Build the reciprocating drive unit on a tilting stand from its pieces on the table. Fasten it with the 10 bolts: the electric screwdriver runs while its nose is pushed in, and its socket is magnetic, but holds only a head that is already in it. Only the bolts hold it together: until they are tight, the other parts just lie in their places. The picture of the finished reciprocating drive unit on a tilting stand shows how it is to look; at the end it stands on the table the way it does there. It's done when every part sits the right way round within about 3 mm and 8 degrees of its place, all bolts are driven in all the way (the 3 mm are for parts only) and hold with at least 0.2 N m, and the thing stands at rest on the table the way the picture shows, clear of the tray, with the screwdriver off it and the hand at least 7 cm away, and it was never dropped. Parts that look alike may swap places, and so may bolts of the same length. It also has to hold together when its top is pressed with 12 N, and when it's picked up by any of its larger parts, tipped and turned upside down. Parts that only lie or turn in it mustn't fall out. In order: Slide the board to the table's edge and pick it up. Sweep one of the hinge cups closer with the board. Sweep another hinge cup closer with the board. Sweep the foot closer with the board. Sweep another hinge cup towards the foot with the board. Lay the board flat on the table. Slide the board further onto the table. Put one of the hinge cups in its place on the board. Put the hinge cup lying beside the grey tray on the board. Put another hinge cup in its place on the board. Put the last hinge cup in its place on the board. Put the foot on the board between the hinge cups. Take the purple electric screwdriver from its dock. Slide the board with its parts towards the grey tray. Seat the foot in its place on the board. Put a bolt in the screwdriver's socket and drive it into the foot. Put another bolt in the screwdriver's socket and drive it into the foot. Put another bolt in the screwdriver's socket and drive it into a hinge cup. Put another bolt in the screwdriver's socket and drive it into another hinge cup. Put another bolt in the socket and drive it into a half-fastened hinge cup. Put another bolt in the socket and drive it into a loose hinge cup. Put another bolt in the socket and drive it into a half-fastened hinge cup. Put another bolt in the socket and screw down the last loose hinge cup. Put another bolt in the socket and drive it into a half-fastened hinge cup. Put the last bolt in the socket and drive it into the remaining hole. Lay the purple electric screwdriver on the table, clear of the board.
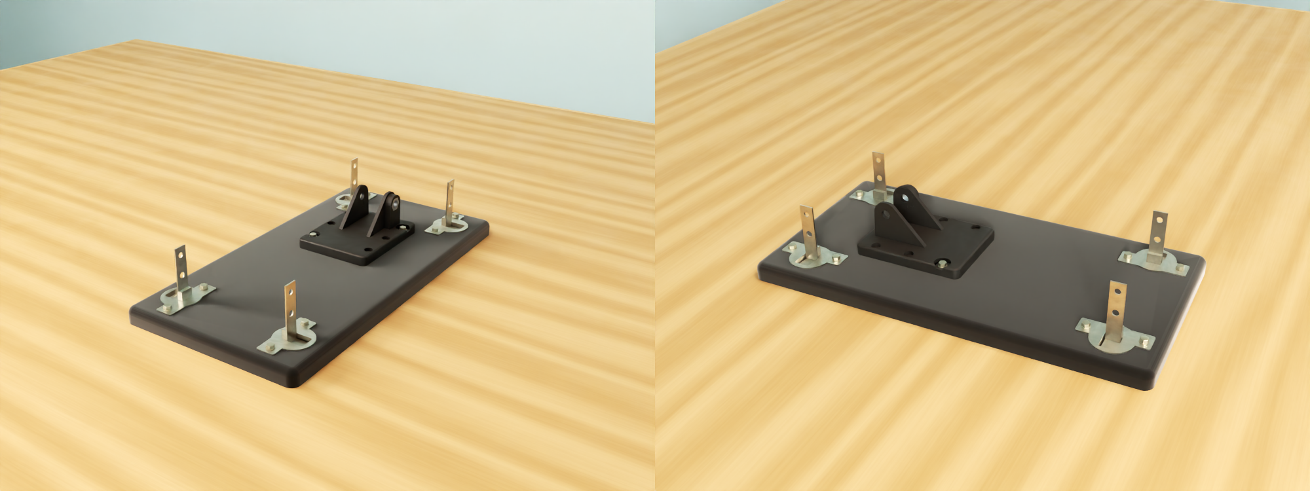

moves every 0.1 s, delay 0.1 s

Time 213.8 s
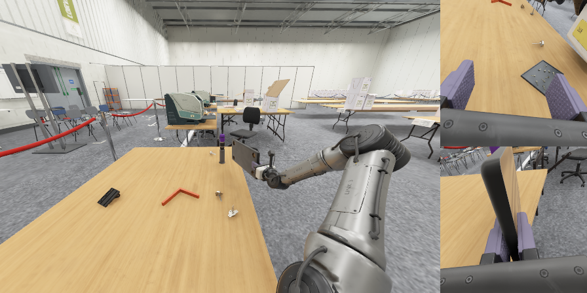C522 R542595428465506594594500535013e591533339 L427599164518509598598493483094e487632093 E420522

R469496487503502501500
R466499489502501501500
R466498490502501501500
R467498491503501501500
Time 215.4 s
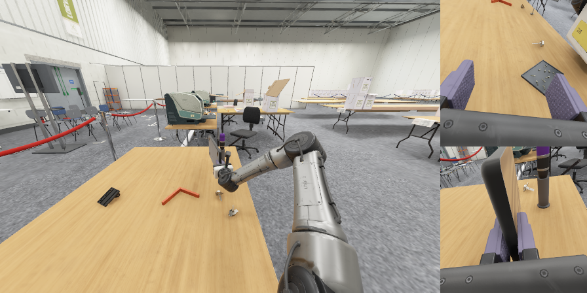C522 R496597434475499597597500525013e568549362 L432599160517509598598493484094e493632089 E420522

R493500534505500502500
R494500535505500501500
R493500535505500501500
R492501534505500501500
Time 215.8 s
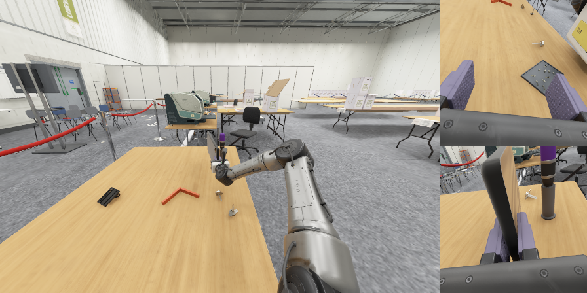C522 R492597449475494597597500525013e563557367 L432599160517509598598493484094e493632089 E420522

R493502531
R494501527504500501500
R496500519
R499499512
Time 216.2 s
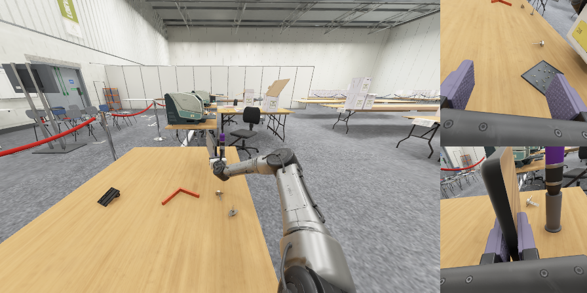C522 R489599463475490596597500525013e557569371 L432599160517509598598493484094e493632089 E420522

R500498506
hold
hold
R500498500502501500500
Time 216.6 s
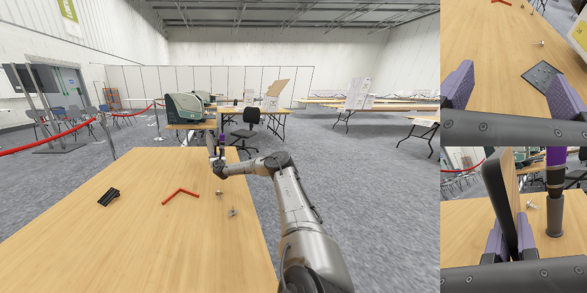C522 R489599465475490596597500525013e556570371 L432599160517509598598493484094e493632089 E420522

hold
hold
hold
hold
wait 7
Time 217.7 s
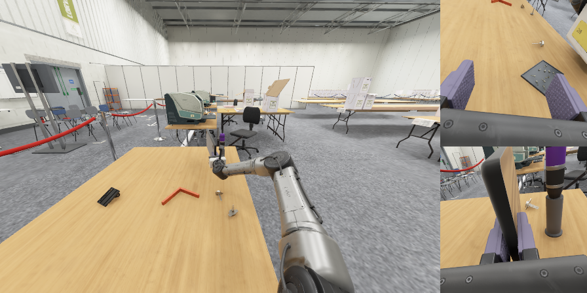C522 R489599465476491597597500524013e556570371 L432599160517509598598493484094e493632089 E420522

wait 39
R499497501 L500498501
R499491501e500493500 L500492501e500491500
R500482501e500484500 L500484501e501483500
R500475501e500477500 L499478500e501476500
R500472501e500474500 L500474501e501473500
